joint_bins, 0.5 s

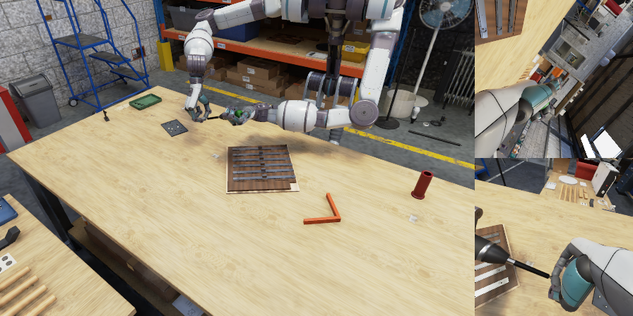R joints 33 75 -32 112 65 -61 57, 570 -420 139, -22 36 -91, 90 -30 -33, 0, tips 24 49 133, 28 65 135, 9 55 84. L joints 55 7 -84 90 -77 -67 -97, 633 -253 295, 44 -35 83, -88 -1 47, 0, tips 85 -117 98, 32 -63 101, 7 -58 96. Torso joints 524. Base. Camera 1591 313 844, -70 -39 -60, -47 88 -3

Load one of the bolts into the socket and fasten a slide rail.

130 126 128 127 129 125 127 0 128 128 128 128 128 128 128 128 128 128 128 128 128 128 128 128 0 128 128 128 128 128 128 128 128 128 128 128 128 128
